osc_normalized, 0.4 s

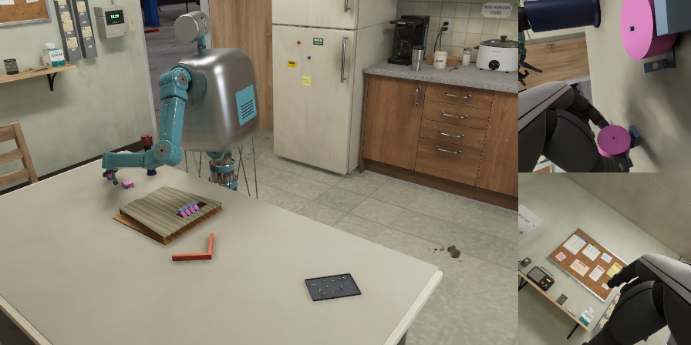R 537 -330 256, 88 0 -48, 48 0 88, 72, tips 15 -13 123, 15 105 124, 6 44 74. L 403 342 36, 80 -8 -59, 10 99 0, 26, tips 15 -18 124, 15 -74 125, 6 -43 74. Base. Camera -1028 1735 899, 39 -82 -43, -91 -42 -3

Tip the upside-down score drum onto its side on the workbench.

[0.000, 0.000, 0.000, 0.000, 0.000, 0.000, -0.51, 0.000, 0.000, 0.000, 0.000, 0.000, 0.000, 0.000, 0.000, 0.000, 0.000, 0.000, 0.000, 0.000, 0.000, 0.000, 0.54, -0.001, -0.001, 0.001, 0.000, 0.028, 0.000, 0.000, 0.000, 0.000, 0.000, 0.000, 0.000]
